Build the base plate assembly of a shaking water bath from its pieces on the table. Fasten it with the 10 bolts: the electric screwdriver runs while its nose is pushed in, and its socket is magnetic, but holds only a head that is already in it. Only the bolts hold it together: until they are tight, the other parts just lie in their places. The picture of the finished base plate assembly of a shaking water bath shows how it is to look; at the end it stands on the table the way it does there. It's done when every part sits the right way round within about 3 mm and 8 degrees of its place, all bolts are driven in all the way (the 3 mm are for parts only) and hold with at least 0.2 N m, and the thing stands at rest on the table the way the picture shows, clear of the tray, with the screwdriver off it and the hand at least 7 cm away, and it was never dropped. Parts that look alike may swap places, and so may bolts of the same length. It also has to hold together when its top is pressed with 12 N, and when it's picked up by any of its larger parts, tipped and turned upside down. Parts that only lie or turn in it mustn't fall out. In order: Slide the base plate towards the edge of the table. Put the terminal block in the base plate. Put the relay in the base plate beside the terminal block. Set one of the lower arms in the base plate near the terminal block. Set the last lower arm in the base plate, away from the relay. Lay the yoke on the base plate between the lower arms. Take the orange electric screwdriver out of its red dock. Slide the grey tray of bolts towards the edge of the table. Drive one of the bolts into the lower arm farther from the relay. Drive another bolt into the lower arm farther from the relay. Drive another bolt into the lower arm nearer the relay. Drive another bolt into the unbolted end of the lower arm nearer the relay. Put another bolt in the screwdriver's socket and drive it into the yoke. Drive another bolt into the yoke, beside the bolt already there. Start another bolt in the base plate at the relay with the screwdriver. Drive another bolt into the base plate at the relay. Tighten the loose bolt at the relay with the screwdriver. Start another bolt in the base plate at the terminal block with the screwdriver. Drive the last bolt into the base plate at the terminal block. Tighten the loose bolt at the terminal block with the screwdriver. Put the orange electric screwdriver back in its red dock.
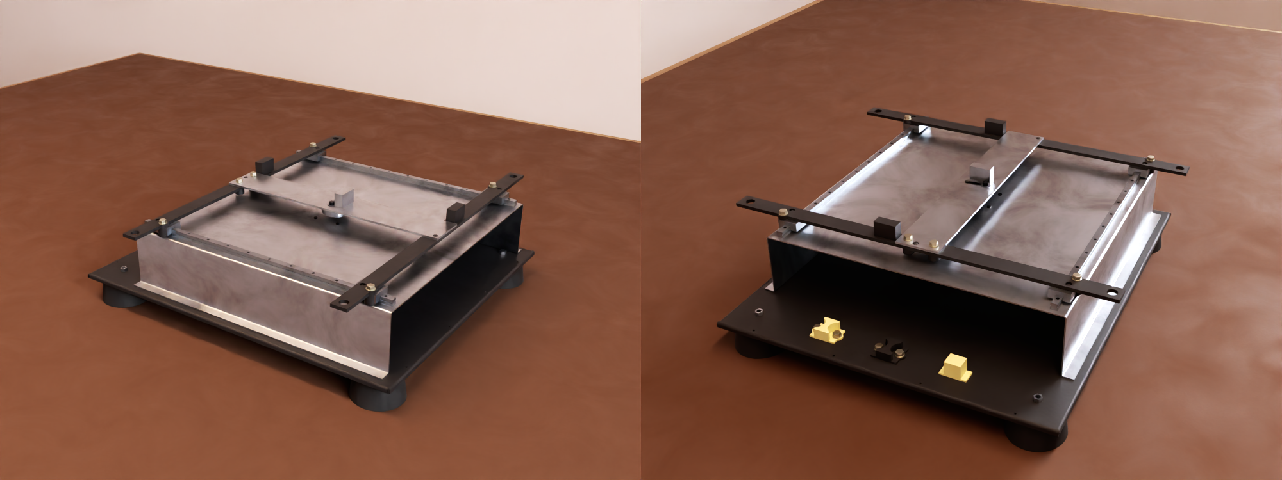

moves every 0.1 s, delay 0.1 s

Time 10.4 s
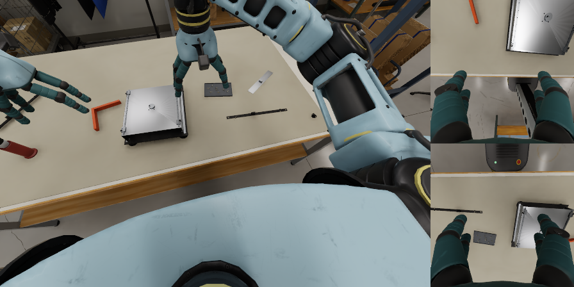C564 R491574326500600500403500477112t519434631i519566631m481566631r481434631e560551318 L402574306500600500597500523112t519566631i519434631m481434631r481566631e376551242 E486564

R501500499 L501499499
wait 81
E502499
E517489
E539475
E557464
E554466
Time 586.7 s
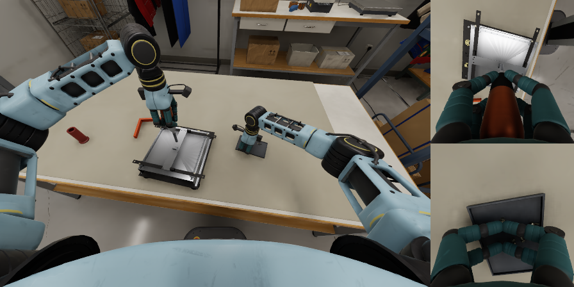C556 R541660349501600500551499586000t519495608i519506608m481506608r481493608e585584290 L463592330501600499499499400008t521511629i519487630m481497629r481506630e401556290 E500555

R502504499t500500499m500498498r500502498 L511498486
Rt500501499i500497498m500497498r500503498
R501502499t500501500i500497500
R501501498i500498500
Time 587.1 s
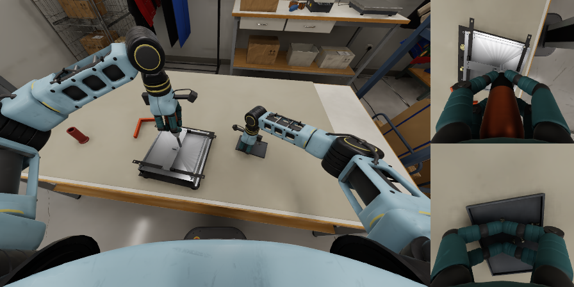C556 R541660349501600500551500586000t519495607i519505606m481506607r481494607e585584290 L466592325501600498499498400008t521511629i519487630m481497629r481506630e401556290 E500555

hold
R501500498m500497499r500503499
hold
hold
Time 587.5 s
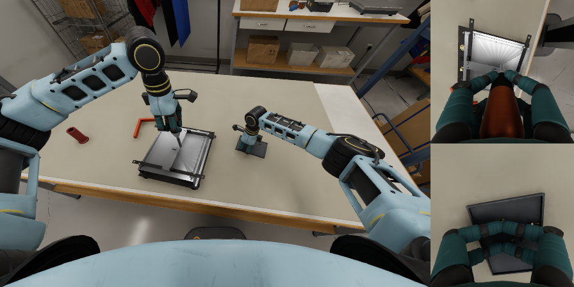C556 R541660348501600500551500586000t519495607i519505607m481506608r481494608e585584289 L466592325501600498499498400008t521511629i519487630m481497629r481506630e401556290 E500555

R501500499
hold
R501499499
R501498499
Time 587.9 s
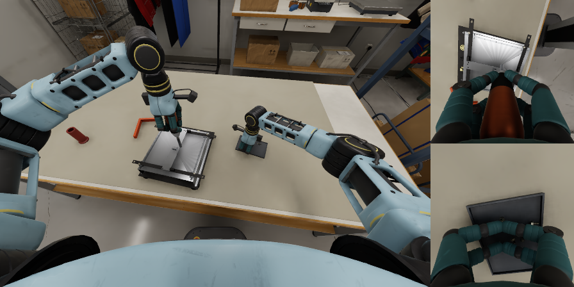C556 R541660348501600500551500586000t519495607i519505607m481506608r481494608e585584289 L466592325501600498499498400008t521511629i519487630m481497629r481506630e401556290 E500555

hold
R501498499t500502499i500497498m500496497r500504497
R501498498i500496498m500495497r500505497
R500497499t500503499
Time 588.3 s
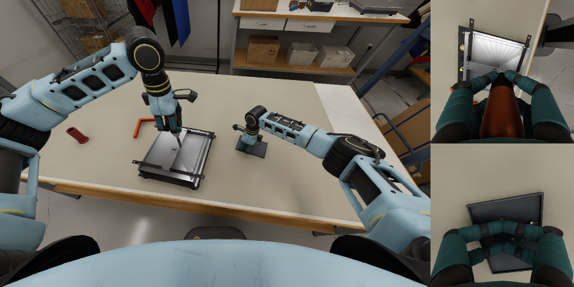C556 R541660348501600499551500586000t519495608i519505608m481506608r481494608e585584289 L466592325501600498499498400008t521511629i519487630m481497629r481506630e401556290 E500555

Rt500503498i500495497m500494496r500506496
R500498499t500504498i500494496
Rt500504497m500493495r500507495
Ri500493495m500492495r500508495
Rt500505496i500492494m500492494r500508494
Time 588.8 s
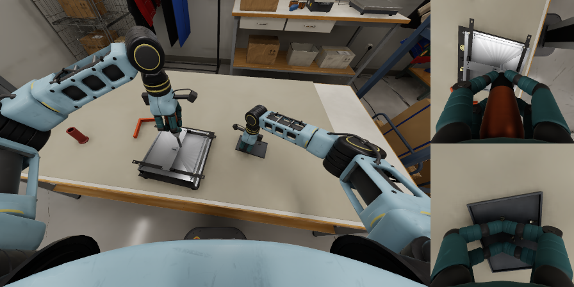C556 R542659348502600499551500586000t519495608i519505608m481505608r481494608e585583289 L466592325501600498499498400008t521511629i519487630m481497629r481506630e401556290 E500555

Rm500491494r500509494
Rt500506495i500491493m500491493r500509493
Rm500490492r500510492
Ri500490492
Rt500507495m500489492r500511492
Rt500507494i500490491m500489491r500511491
R500498499i500489490m500488490r500512490
R500496499
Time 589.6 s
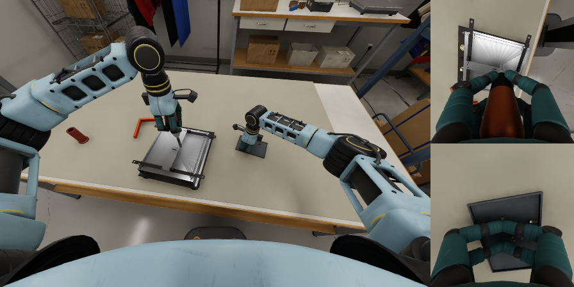C556 R542659348502600499551500586000t519496608i519505608m481505608r481495608e585583289 L466592325501600498499498400008t521511629i519487630m481497629r481506630e401556290 E500555

R501493499i500490491m500489491r500511491
R501489498t500506495i500490492m500490492r500510492
R500486498i500491492
R500484498
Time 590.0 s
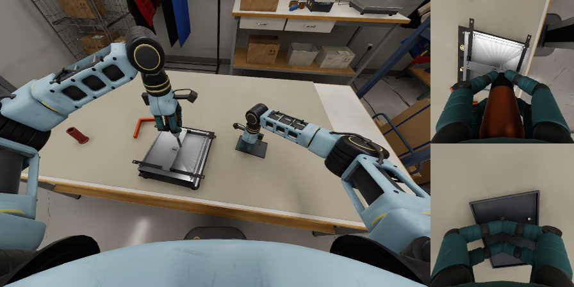C556 R542657348501600500551500586000t519496608i519504608m481505608r481495608e586583289 L466592325501600498499498400008t521511629i519487630m481497629r481506630e401556290 E500555

R499486499i500491493m500491493r500510493
R500490499r500509493
R500493499t500506496
hold
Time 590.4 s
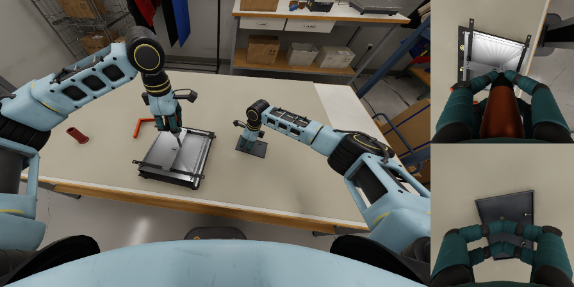C556 R542652348501600500551500586000t519496608i519505608m481505608r481495608e587581289 L466592325501600498499498400008t521511629i519487630m481497629r481506630e401556290 E500555

R500498499i500492493
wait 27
R500497498
R500493498
R501489496500499500500
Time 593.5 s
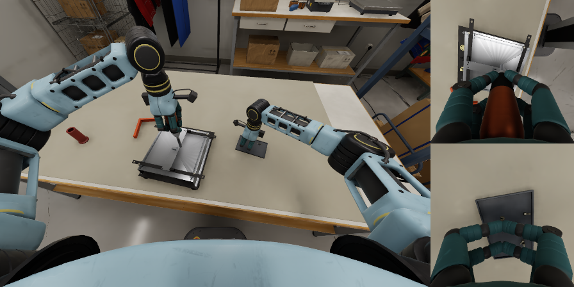C556 R541652348502600499551500586000t519496608i519505608m481505608r481495608e588581289 L466592325501600498499498400008t521511629i519487630m481497629r481506630e401556290 E500555

R502485490500496500500
R503483481500491500500
R505483469500485500500
R506485458500479500500
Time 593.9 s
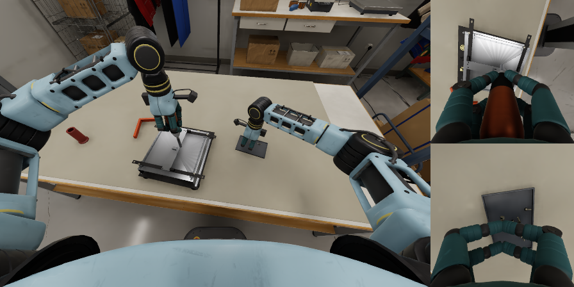C556 R542647345502600500547499588000t519496608i519505608m481505608r481495608e591579288 L466592325501600498499498400008t521511629i519487630m481497629r481506630e401556290 E500555

R507489448499475501500e533492479
R507493445499474502500
R506495449499476503500
R504496459499481505500t500505496
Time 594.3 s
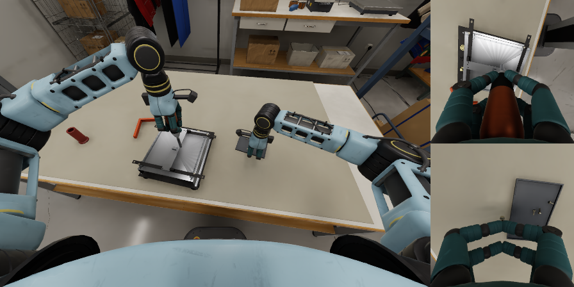C556 R544643330501600501522499598000t519496608i519505608m481505608r481495608e602577281 L466592325501600498499498400008t521511629i519487630m481497629r481506630e401556290 E500555

R500496470499486509500
R497497481499491512500 L501499499
R494497490500495515500 L503499498500500499500
R492498495500498516500 L508500497500500497500
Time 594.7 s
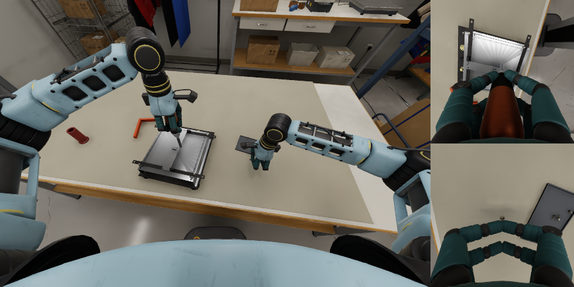C556 R544642318491600501503499600000t519496608i519505608m481505608r481495608e610576273 L466592325501600498499498400008t521511629i519487630m481497629r481506630e401556290 E500555

R491499498499500517500 L515501496500500495500
R491500498499500518500 L522501495500500493500
R492500500500500518500 L528501492500500491500
R492499499500500518500 L533500491500500490500
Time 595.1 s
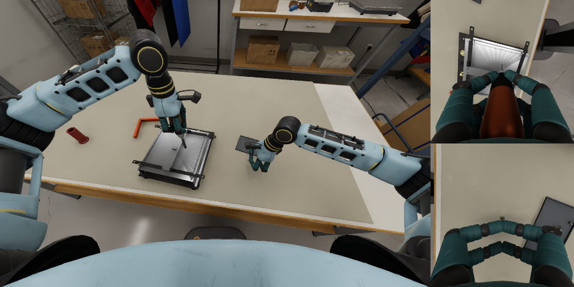C556 R540641317472596500501500600000t519496608i519505608m481505608r481495608e613576268 L471593324506600498499498400008t521511629i519487630m481497629r481506630e402557291 E500555

R492499500500500517500 L536499492500500489500i500529483
R491499499500500517500 L537500493500500488500
R490499499500500517500t500503498i500495496m500494496r500506496 L536501494500500488500
R490499499500500518500t500501499i500498498m500497498r500503498 L535503493500500488500
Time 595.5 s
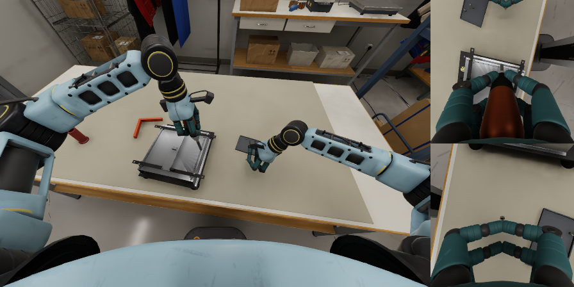C556 R536641318451587500501500600000t519496608i519504608m481505608r481495608e616577263 L485593322520598498498498400008t521511629i519487630m481497629r481507630e407561294 E500555

R490500499500501518500 L536503493500500488500
R491500499500501518500 L537504493500500488500
R491500499501500517500 L534504493501499488500
R492500499501500517500 L530505493501499490500
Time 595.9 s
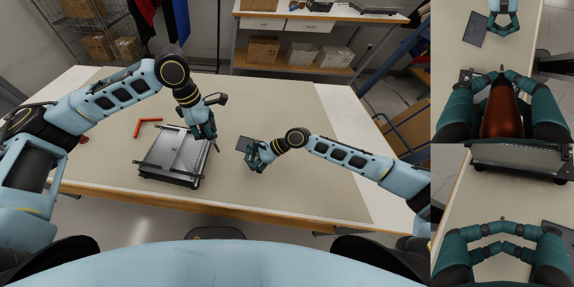C556 R533641318435576500501501600000t519496608i519505608m481506609r481494609e616578261 L496595320532595497498498400008t521511629i519487630m481497629r481507630e410564295 E500555

R491500499500500517500 L525507494501500491500e507508502
R490500499500501517500e497511496 L521509495500500493500
R491500499500500517500 L515511497
R491499500501500516500 L510512498
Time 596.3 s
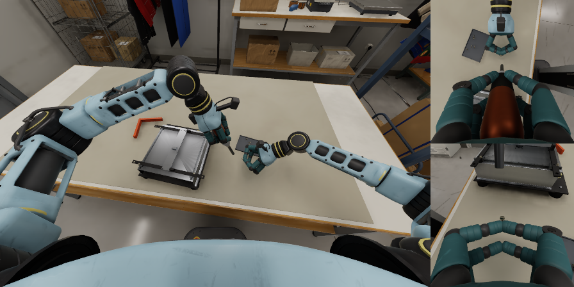C556 R530641318421561500501501600000t519496608i519505608m481506609r481494609e616582259 L507597318542591498498498400007t521511629i519487630m481497629r481507630e413567296 E500555

R492499500501500514500 L507511499
R492500499500501512500 L504508499
R494499499500501508500 L502505499
R495498499500500505500 L500503499
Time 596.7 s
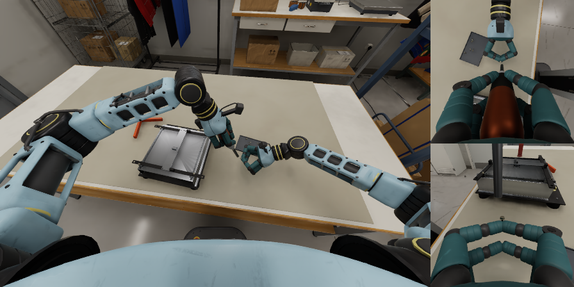C556 R527640318412547501501500600000t519496608i519505608m481506609r481494609e614586258 L510602318543590498498498400007t521511629i519487630m481497629r481507630e415569296 E500555

R498498498
R499498498
R499498498
R499498499
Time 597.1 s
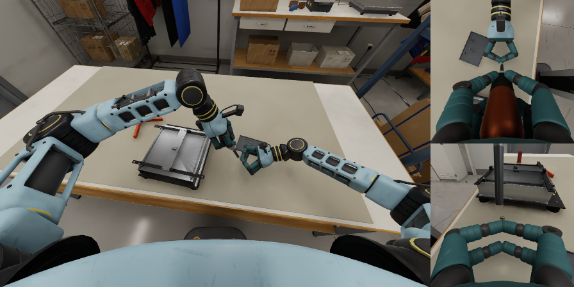C556 R526640318410543501501500600000t519496608i519504608m481506609r481494609e613587257 L510603318543590498498498400007t521511629i519487630m481497629r481507630e415570296 E500555

hold
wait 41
R498498497
R497497496499501501500
R496496495498501501500
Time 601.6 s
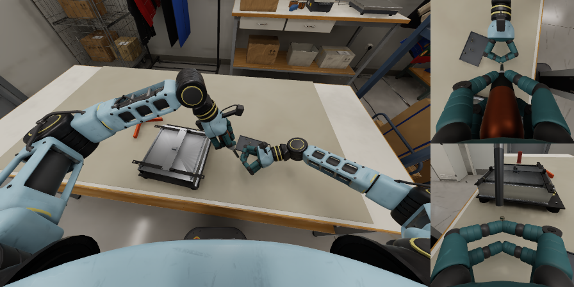C556 R526639318410543501501500600000t519496608i519504608m481506609r481494609e614587257 L510603318543590498498498400007t521511629i519487630m481497629r481507630e415570296 E500555

R496495497
R496494498
R497494499
R497494499
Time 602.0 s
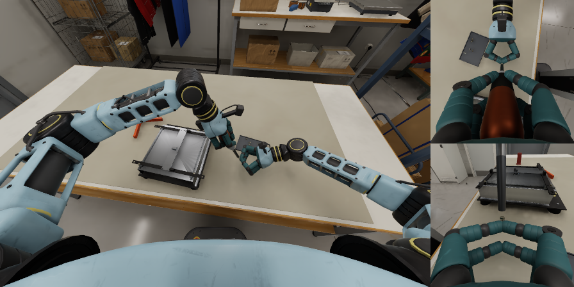C556 R524638317409542501502502600000t519496608i519504608m481506609r481494609e614587257 L510603318543590498498498400007t521511629i519487630m481497629r481507630e415570296 E500555

R497493499
R498494499
hold
R499497499
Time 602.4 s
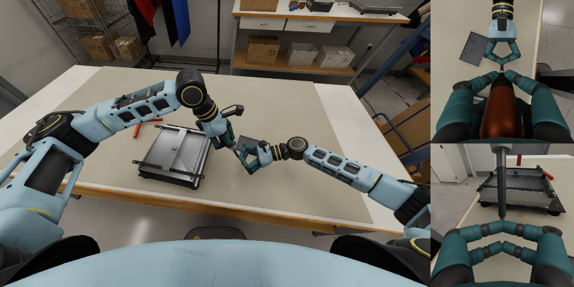C556 R524636317409542501502502600000t519496608i519504608m481506609r481494609e614586257 L510603318543590498498498400007t521511629i519487630m481497629r481507630e415569296 E500555

R499497499
R499497499
R499497499
R499497499
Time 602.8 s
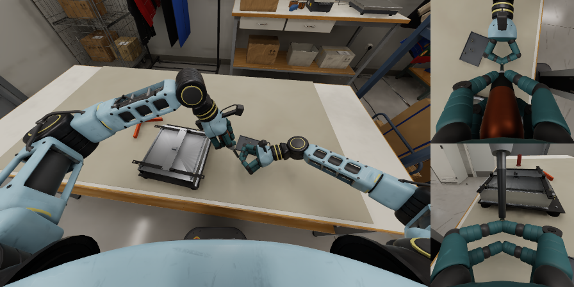C556 R524635317409542501502502600000t519496608i519505608m481506609r481494609e614586257 L510602318543590498498498400007t521511629i519487630m481497629r481507630e415569296 E500555

hold
R498498500
hold
hold
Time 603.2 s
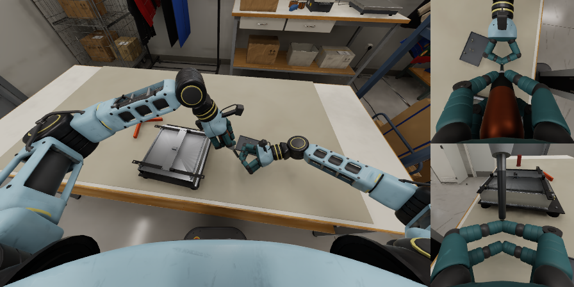C556 R524635317409542501502502600000t519496608i519505608m481506609r481494609e614586257 L510602318543590498498498400007t521511629i519487630m481497629r481507630e415569296 E500555

R498498499
R498499499t500502499i500497498m500496497r500504497
Ri500496498m500495497r500505497
R498499499t500503498m500494496r500506496
R498499499i500495497
hold
R498498499
R498498499
